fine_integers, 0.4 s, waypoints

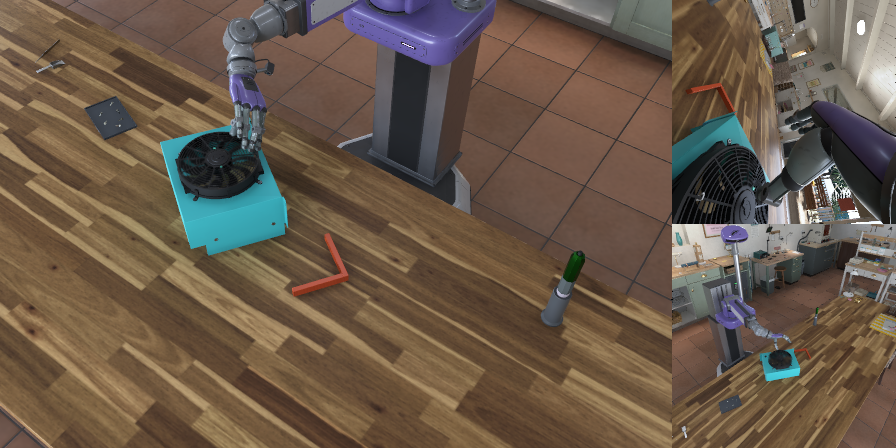R 685 16 246, 59 7 -80, 33 89 32, 93, tips 15 -10 122, 21 103 119, 4 105 123, -13 106 120, -28 101 98. Base. Camera 1497 850 1344, -51 -37 -77, -59 81 0
68478,1580,24559,5607,24645,2821,9310,1522,-1014,12204,2100,10317,11912,369,10489,12311,-1269,10574,11958,-2840,10147,9837,0,0,0

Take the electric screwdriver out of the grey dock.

67707,18252,25443,3766,24144,4156,9310,1529,-1004,12208,2080,10310,11878,374,10508,12308,-1264,10515,11964,-2841,10173,9816,0,0,0
